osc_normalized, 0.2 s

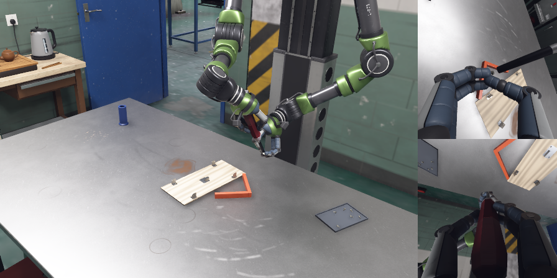R 428 137 274, -52 1 -85, 29 -94 -19, 19, tips 0 -18 145, 12 18 146, -12 17 146. L 344 131 128, 70 25 -67, 68 -53 51, 0, tips 0 3 128, 12 -4 130, -12 -4 131. Base. Camera 1408 800 836, -67 -59 -46, -67 75 2

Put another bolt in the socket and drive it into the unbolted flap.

[0.000, 0.000, 0.000, 0.000, 0.000, 0.000, 0.94, 0.000, 0.000, 0.000, 0.000, 0.000, 0.000, 0.000, 0.000, 0.000, 0.013, 0.006, 0.022, 0.000, 0.000, 0.000, 1.00, 0.000, 0.000, 0.000, 0.000, 0.000, 0.000, 0.000, 0.000, 0.000, 0.000, 0.000, 0.000]
